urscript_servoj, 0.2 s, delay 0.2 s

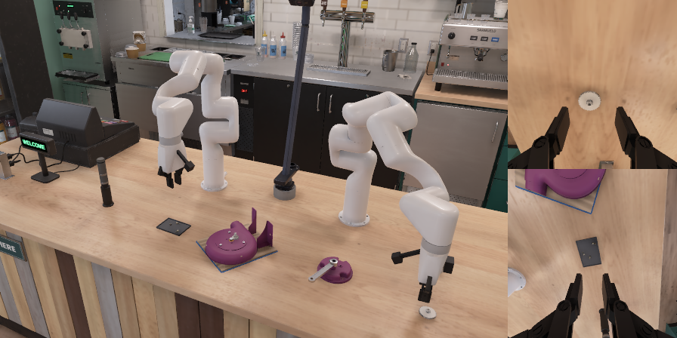R joints 28 -14 -17 130 -4 63 -61, 454 -263 234, 0 0 -100, 96 -26 0, 28. L joints 4 27 -42 113 23 50 -138, 489 633 96, -1 0 -100, -100 -6 1, 64. Camera 1584 590 962, -81 -38 -44, -43 90 0
servoj([0.4830, -0.2485, -0.2926, 2.2730, -0.0764, 1.1068, -1.0734]) # right
rq_move(175) # right
servoj([0.0637, 0.4637, -0.7396, 1.9698, 0.4055, 0.8701, -2.4063]) # left
rq_move(73) # left

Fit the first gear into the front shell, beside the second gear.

servoj([0.4832, -0.2476, -0.2929, 2.2717, -0.0757, 1.1080, -1.0738]) # right
servoj([-0.0014, 0.5053, -0.7100, 1.9265, 0.4320, 0.8624, -2.4748]) # left
